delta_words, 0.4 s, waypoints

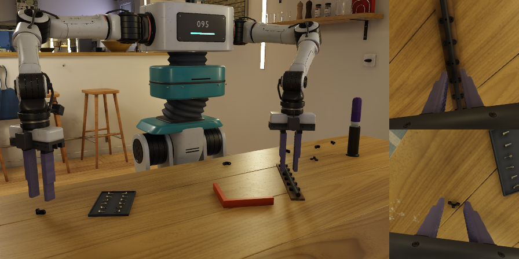R -371 330 827, 0 100 0, 90 0 -44, 41. L 287 336 1056, 0 100 0, 100 0 -9, 26. Base. Camera 379, 0 20 98, 100 0 0

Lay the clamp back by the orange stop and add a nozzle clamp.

R down 19 near 1 tipaway 0 L up 1 tipaway 0 B500500500
